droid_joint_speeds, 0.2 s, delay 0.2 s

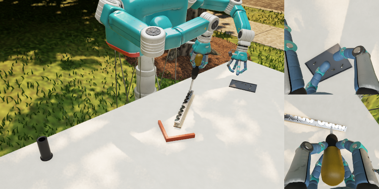R joints 78 21 -65 95 89 -97 4, 365 2 233, -14 2 -99, 11 99 0, 26, tips 0 -19 123, 20 0 123, 0 21 123, -19 0 123. L joints 43 75 -64 108 -94 56 -108, 403 331 92, 8 -29 -95, -84 -53 9, 13, tips 0 13 111, 95 0 110, 0 -13 111, -96 0 109. Torso joints 491. Base. Camera 1002 -911 734, -64 56 -53, 66 75 0

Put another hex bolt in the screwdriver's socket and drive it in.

[-0.02, -0.05, -0.06, -0.09, -0.05, 0.00, -0.06, 0.91, 0.000, 0.000, 0.000, 0.000, 0.000, 0.000, 0.000, 0.000, 0.000, 0.000, 0.000, 0.000, 0.14, -0.23, -0.13, -0.55, -0.19, 0.29, 0.13, 0.90, 0.000, 0.000, 0.000, 0.000, 0.000, 0.000, 0.000, 0.000, 0.000, 0.000, 0.000, 0.000, 0.000, 0.000, 0.000, 0.00]
